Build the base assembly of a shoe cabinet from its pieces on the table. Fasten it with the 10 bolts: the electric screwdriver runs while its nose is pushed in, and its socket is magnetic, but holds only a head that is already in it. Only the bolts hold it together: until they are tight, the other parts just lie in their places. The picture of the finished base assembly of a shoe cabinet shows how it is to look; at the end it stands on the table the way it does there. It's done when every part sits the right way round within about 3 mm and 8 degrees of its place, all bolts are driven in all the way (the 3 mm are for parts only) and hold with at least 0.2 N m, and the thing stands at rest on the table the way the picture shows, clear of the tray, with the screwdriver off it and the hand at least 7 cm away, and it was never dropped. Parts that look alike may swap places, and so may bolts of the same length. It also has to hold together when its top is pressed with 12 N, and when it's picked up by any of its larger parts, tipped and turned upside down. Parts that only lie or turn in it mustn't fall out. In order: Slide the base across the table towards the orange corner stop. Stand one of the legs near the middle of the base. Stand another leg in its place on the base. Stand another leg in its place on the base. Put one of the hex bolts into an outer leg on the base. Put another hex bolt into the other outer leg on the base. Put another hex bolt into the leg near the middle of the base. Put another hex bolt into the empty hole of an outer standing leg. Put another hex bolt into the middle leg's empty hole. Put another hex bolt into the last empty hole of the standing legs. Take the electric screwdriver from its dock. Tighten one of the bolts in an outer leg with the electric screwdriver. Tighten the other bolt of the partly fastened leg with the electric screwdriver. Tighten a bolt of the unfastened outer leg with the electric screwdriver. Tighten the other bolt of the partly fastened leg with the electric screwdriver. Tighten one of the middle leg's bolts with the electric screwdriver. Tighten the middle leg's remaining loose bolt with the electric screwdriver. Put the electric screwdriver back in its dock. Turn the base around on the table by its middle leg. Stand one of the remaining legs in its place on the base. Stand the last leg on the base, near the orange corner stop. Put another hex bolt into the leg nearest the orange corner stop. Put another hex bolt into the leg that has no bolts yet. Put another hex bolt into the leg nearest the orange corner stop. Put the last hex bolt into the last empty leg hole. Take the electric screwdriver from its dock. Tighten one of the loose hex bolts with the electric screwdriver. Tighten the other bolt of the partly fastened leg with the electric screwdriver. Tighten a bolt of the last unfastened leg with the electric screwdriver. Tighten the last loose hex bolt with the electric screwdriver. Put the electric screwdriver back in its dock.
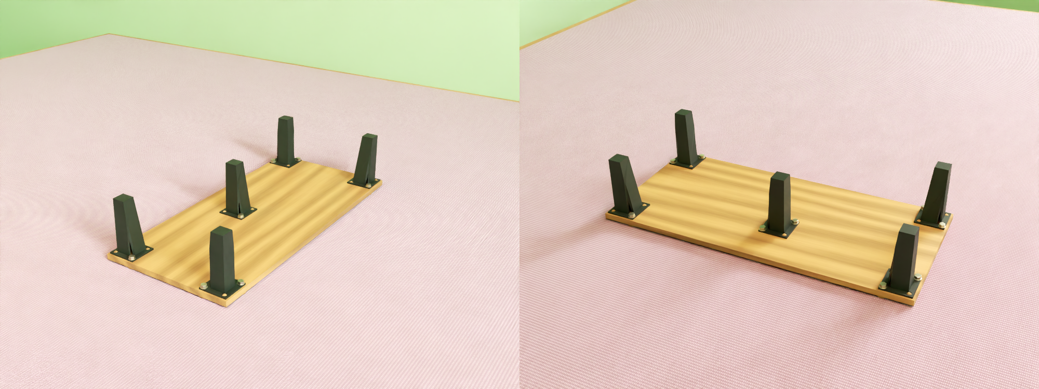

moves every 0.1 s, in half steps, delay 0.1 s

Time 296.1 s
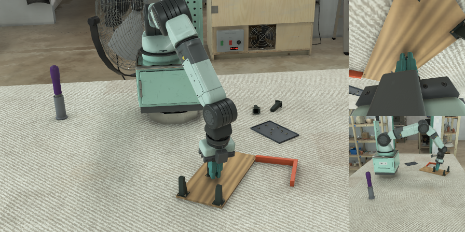C524 R517701582494598521405501469006e490586619

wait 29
R500502502
R499506504
R499506504
R499504504
R499504504
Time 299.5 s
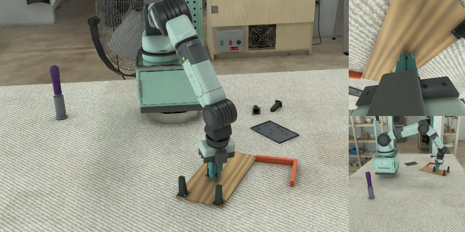C524 R517702582494598520405501469006e490586619

R500504502
R502504502
R502504500
R500506500
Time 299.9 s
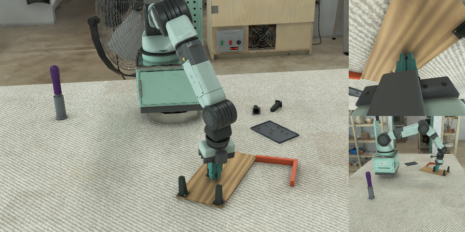C524 R517702583494598520405501469006e490586619

R500500500
hold
hold
hold
hold
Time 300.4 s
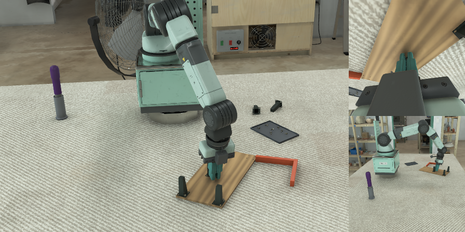C524 R517702583494598521405501469006e490586619

hold
hold
hold
hold
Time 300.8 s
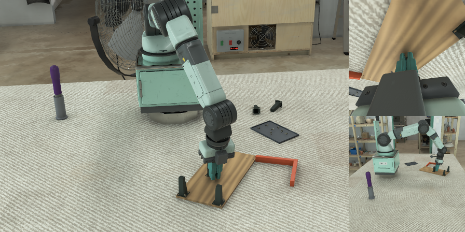C524 R517702583494598521405501469006e490586619

R500500500498500500500
R500498500496500499500
R502500500
R502502500
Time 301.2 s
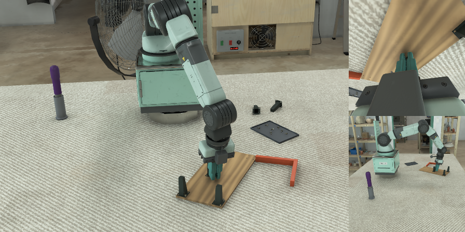C524 R517702583494598519405501469006e490586619

R500504500
R500506500
R500500500
hold
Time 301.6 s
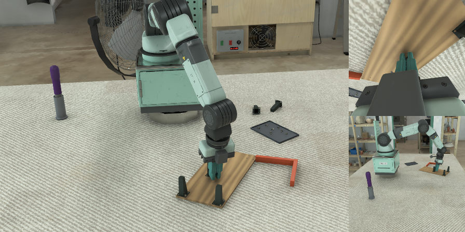C524 R517702583494598519405500469006e491585619

hold
hold
hold
hold
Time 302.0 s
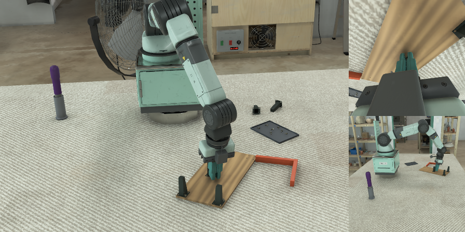C524 R517702583494598519405500469006e490585619

hold
hold
hold
R500498500502500500500
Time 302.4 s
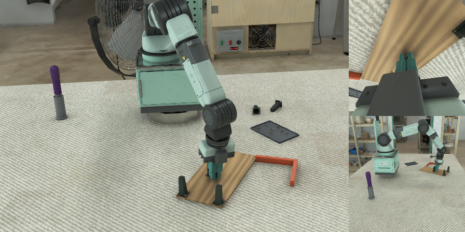C524 R517702583494598519405500469006e490585619

R500500500504500503500
R500502500
R500504500
R498504500
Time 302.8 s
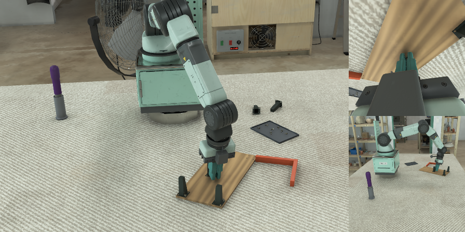C524 R517702583493598520405500469006e491586619

R500506500
R500500500
hold
hold
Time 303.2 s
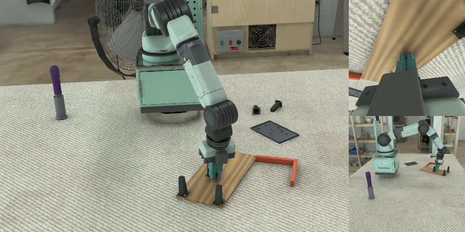C524 R517702583493598521405500469006e491586619

hold
hold
hold
hold
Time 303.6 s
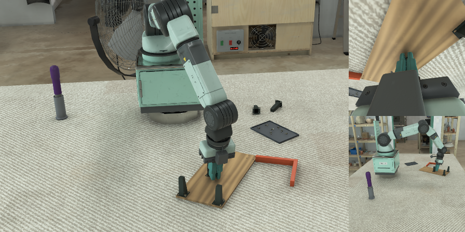C524 R517702583493598520405500469006e491586619

hold
hold
R500500500498500500500
R500498500
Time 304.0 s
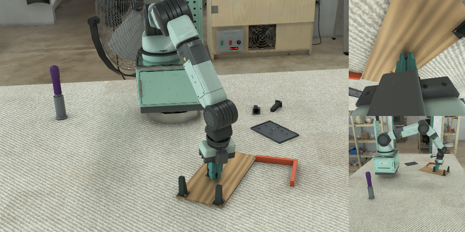C524 R517702583493598520405500469006e491586619

R500500500498500500500
R500502500
R500504500
R500506500
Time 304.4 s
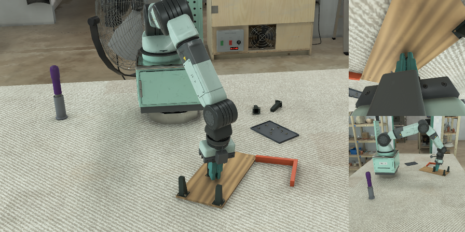C524 R517702583493598519405500469006e491586619

hold
R500506500
hold
hold
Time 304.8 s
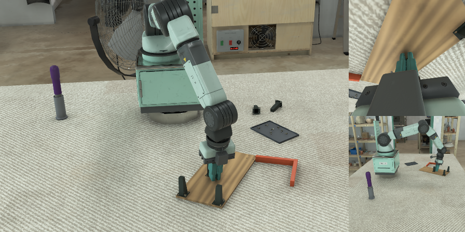C524 R517703583494598519405500469006e491586619

R500500500
hold
hold
hold
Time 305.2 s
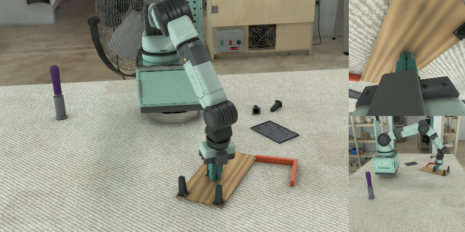C524 R517703583494598519405500469006e491586619

hold
hold
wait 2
R500500500500500500505
hold
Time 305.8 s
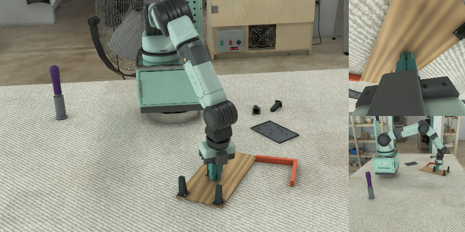C524 R517703583493598519405500469006e491586619

hold
hold
hold
hold
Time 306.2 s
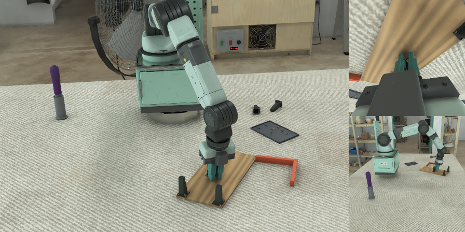C524 R517703583494598519405500469011e491586619

hold
hold
hold
hold
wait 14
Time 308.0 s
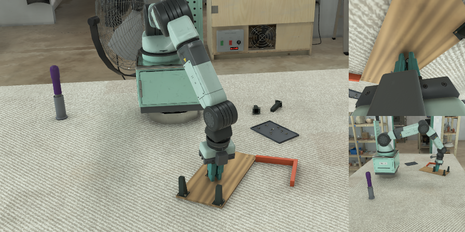C524 R517703583493598519405500469011e491586619

hold
hold
hold
hold
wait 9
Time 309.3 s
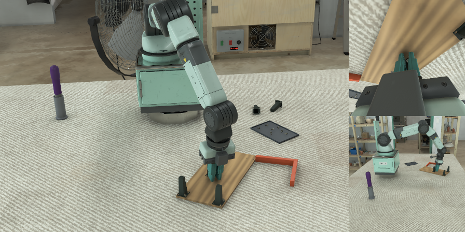C524 R517703583493598519405500469011e491586619

hold
hold
hold
hold
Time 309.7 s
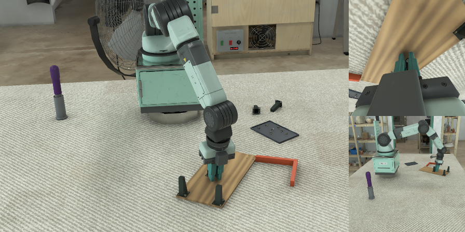C524 R517703583493598519405500469011e491586619

hold
hold
hold
hold
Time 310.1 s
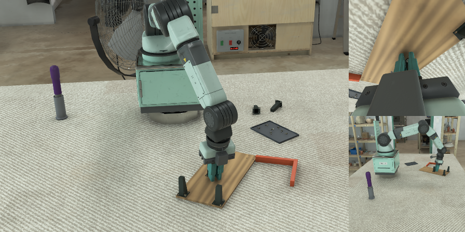C524 R517703583494598519405500469011e491586619

hold
hold
hold
hold
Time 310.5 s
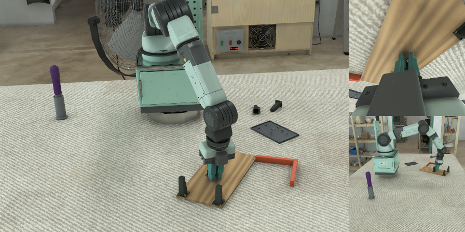C524 R517703583494598519405500469011e491586619

hold
hold
hold
hold
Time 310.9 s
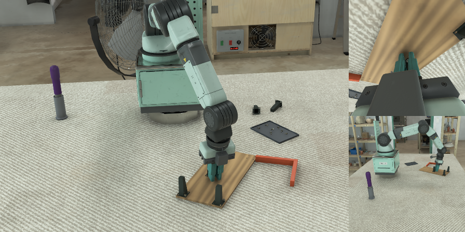C524 R517703583493598519405500469011e491586619

hold
hold
hold
hold
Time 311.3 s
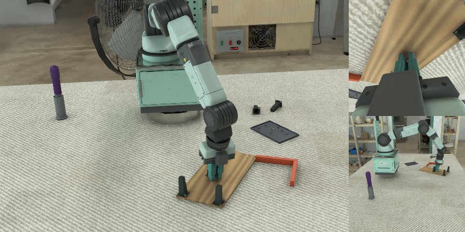C524 R517703583493598519405500469011e491586619

hold
hold
hold
hold
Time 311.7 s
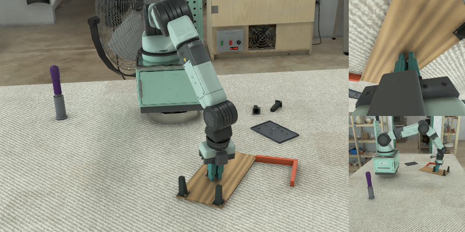C524 R517703583493598519405500469011e491586619

hold
hold
hold
hold
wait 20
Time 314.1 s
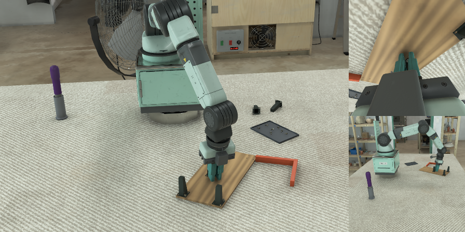C524 R517703583494598519405500469011e491586619

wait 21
R500494498
R501484492
R507466485
R514452482498502502500
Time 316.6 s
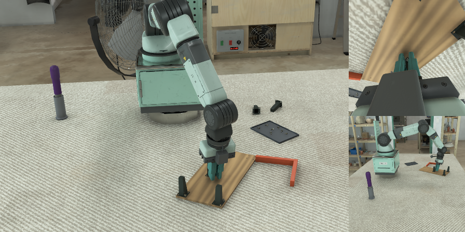C524 R517701582493598519405500469011e491586619

R531458500493504505500
R550480528488508508500
R563498555484510509500
R571504568482512511500
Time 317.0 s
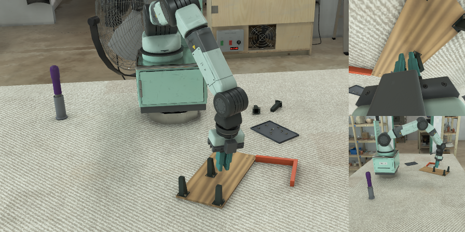C524 R525695584490599514404494473011e496580622

R571500575478514508500
R572496581477516506500
R562488579477516504500
R562482583477514502500
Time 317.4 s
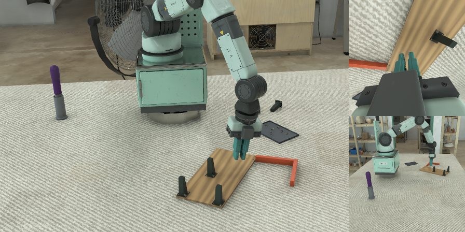C524 R539695599486599500402486485011e514570632

R557480584476514499500
R555482586478512498500
R555486586478510496500
R557488588479510494500
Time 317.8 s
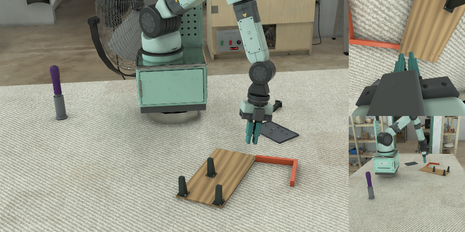C524 R550691616485598485401485496011e533562651

R556492592479508492500
R558498594481504490500
R556506592484502489500
R554512594484500487500
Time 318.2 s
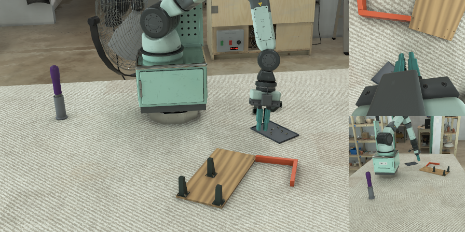C524 R562690635490595472400491503011e548559676

R546516582486498487500
R539522573490496490500
R528530548493498493500
R516536525
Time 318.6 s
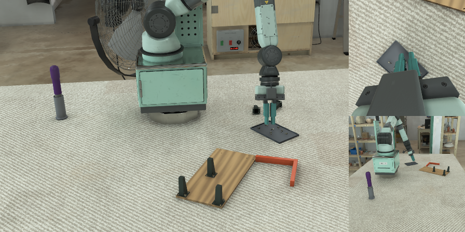C524 R571694651498593464400499502011e557564701

R505532507
R502522502
R502510500
hold
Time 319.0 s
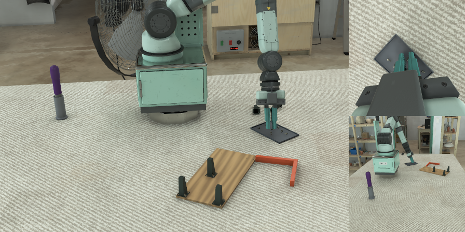C524 R572699652499593463400500502011e561570706

R500502500
hold
hold
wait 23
Re498496491
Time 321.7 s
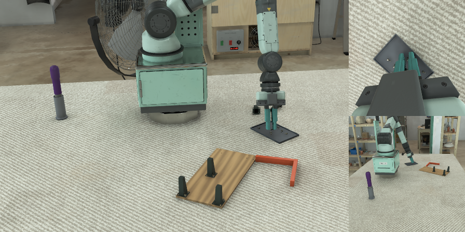C524 R572699652499593463400500502011e561571706

hold
Re496494487
hold
Re497494485
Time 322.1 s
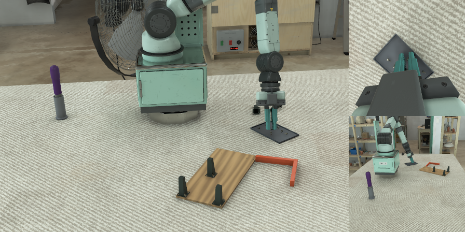C524 R572700652499593463400500502011e561570704

Re495492481
Re493490472
Re491488464
Re486486446
